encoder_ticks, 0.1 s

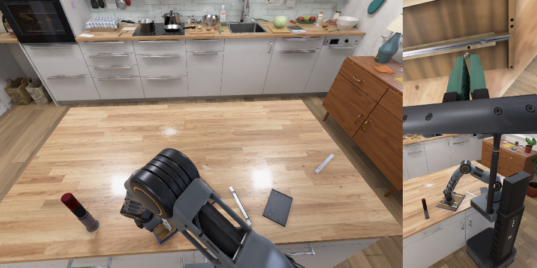R joints -51 53 101 -26 33 129, 369 315 51, 14 -20 -97, -82 -57 0, 6. Torso joints 555. Base. Camera 23 161 829, 73 -5 -68, -7 -100 0
1463,2650,3195,1756,2422,3518,6,555,0,0,2048

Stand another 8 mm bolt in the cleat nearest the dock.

1467,2676,3185,1743,2406,3529,0,555,0,0,2048
